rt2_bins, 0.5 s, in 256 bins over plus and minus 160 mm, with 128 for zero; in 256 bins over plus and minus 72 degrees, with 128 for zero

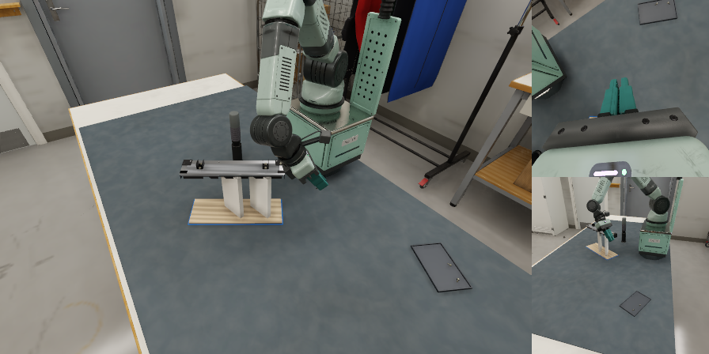R 259 269 969, -57 25 -78, 40 91 0, 6. Camera 703 676 1482, -42 -64 -65, -84 55 0

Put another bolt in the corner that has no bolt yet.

0 189 67 151 138 148 81 254
